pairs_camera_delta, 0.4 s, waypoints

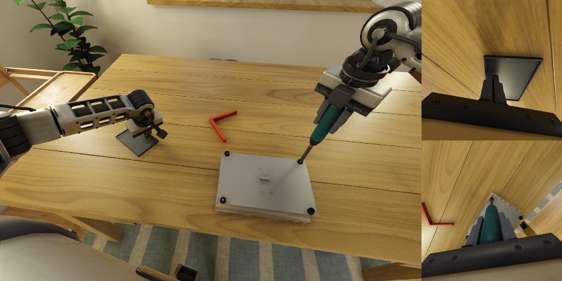R 283 -42 443, 0 64 77, 61 60 -51, 31. L -244 -21 701, -21 40 89, -78 48 -40, 2. Base. Head 18 50. Camera 542, 0 -64 -77

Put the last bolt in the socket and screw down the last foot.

R: position x=-3 y=-2 z=+3 rotation rx=-0.1 ry=-0.1 rz=+0.1 grip=-10 | L: position x=+0 y=+1 z=+1 rotation rx=-0.1 ry=+0.0 rz=+0.0 grip=-2 | base forward=+0 left=+0 turn_left=+0.0 | head pan=-0.1 tilt=+0.0
